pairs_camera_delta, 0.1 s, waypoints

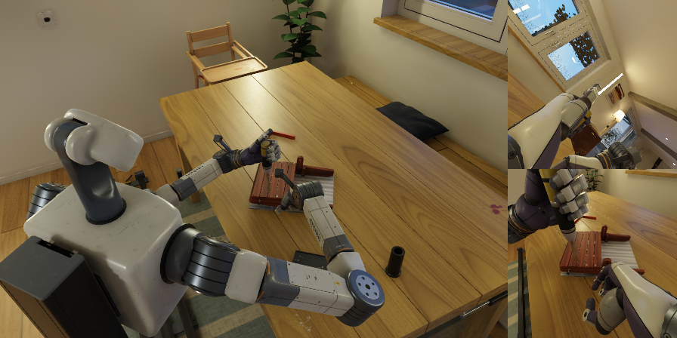R 86 130 1281, -52 60 61, 42 -45 79, 7, tips 18 31 107, 18 63 107, 7 44 74, -10 41 66, -22 39 60. L 61 -46 1234, 49 30 -82, -75 62 -22, 0, tips 68 -94 80, 22 -49 87, 5 -44 82, -11 -42 78, -29 -46 75. Base. Camera 1037, -7 -77 -63

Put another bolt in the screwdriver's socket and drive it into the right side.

R: position x=-1 y=+2 z=+9 rotation rx=-1.3 ry=+5.1 rz=-2.9 grip=+1 thumb thumb_x=+0 thumb_y=+0 thumb_z=+0 index index_x=+0 index_y=+0 index_z=+0 middle middle_x=+0 middle_y=+0 middle_z=+0 ring ring_x=+0 ring_y=+0 ring_z=+0 little little_x=+0 little_y=+0 little_z=+0 | L: position x=+0 y=+3 z=+2 rotation rx=+0.3 ry=-0.2 rz=+0.1 thumb thumb_x=-3 thumb_y=-2 thumb_z=+0 index index_x=+0 index_y=+1 index_z=-3 middle middle_x=+0 middle_y=+0 middle_z=-4 ring ring_x=+0 ring_y=-1 ring_z=-3 little little_x=+0 little_y=+0 little_z=-1 | base forward=+0 left=+0 turn_left=+0.0
